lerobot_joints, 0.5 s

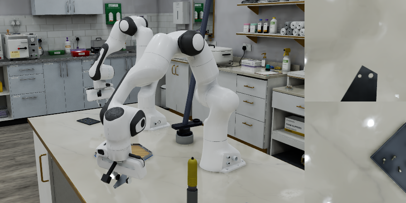R joints -62 0 2 155 13 41 47, 249 -654 115, 0 29 -96, 89 -44 -14, 30. L joints 3 25 -19 120 21 50 2, 586 487 111, -15 -18 -97, 54 -84 7, 37. Camera 1062 1659 707, -45 -86 -23, -89 46 -2
{"right_j1.pos": -61.7, "right_j2.pos": -0.2, "right_j3.pos": 1.8, "right_j4.pos": 155.0, "right_j5.pos": 13.0, "right_j6.pos": 40.7, "right_j7.pos": 46.9, "right_grip.pos": 37, "left_j1.pos": 2.9, "left_j2.pos": 24.8, "left_j3.pos": -18.7, "left_j4.pos": 119.6, "left_j5.pos": 20.9, "left_j6.pos": 49.9, "left_j7.pos": 2.5, "left_grip.pos": 47}

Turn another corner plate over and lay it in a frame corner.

{"right_j1.pos": -53.9, "right_j2.pos": -0.4, "right_j3.pos": 7.5, "right_j4.pos": 153.1, "right_j5.pos": 26.2, "right_j6.pos": 53.6, "right_j7.pos": 24.0, "right_grip.pos": 37, "left_j1.pos": -4.9, "left_j2.pos": 19.9, "left_j3.pos": -5.0, "left_j4.pos": 125.2, "left_j5.pos": 42.5, "left_j6.pos": 56.6, "left_j7.pos": -30.5, "left_grip.pos": 43}
